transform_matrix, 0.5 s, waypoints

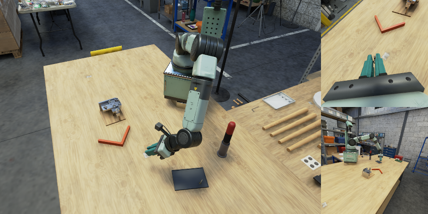R 528 -47 107, -2 -72 -69, -100 2 0, 11. Camera 1030 166 841, -71 -24 -66, -32 95 1
matrix: -0.015 -1.000 -0.015 0.528 -0.694 0.021 -0.720 -0.047 0.720 0.000 -0.694 0.107; gripper: 0.011

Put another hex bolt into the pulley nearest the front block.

matrix: -0.246 -0.959 -0.141 0.449 -0.839 0.284 -0.465 -0.135 0.486 0.004 -0.874 0.123; gripper: 0.000
